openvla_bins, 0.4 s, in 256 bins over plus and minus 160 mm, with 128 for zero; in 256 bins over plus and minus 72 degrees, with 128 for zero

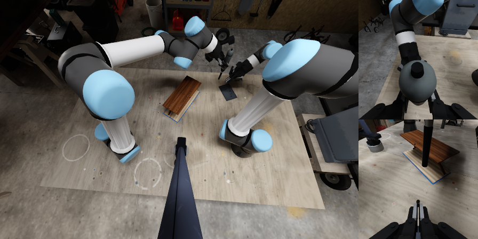R 351 -282 844, -69 50 52, -36 -86 35, 2. L 260 -327 679, 72 20 66, 8 93 -37, 31. Camera 839, 0 -37 -93

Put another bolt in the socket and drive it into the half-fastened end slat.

105 128 128 119 104 138 0 139 127 137 128 128 128 31
